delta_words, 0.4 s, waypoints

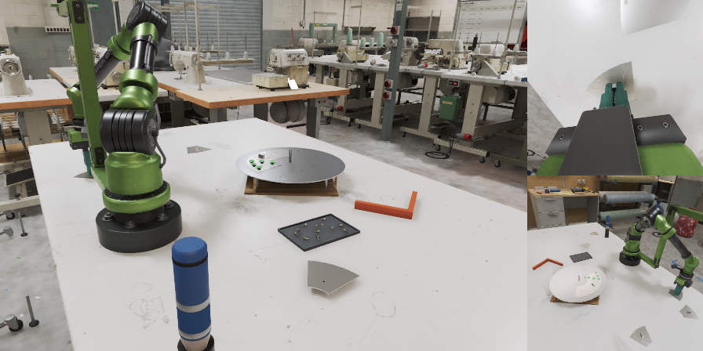R -499 386 1063, 0 100 0, 82 0 57, 7. Camera 401, 0 35 94, 100 -1 0

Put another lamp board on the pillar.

R right 2 up 24 away 1 cw 1 close 7
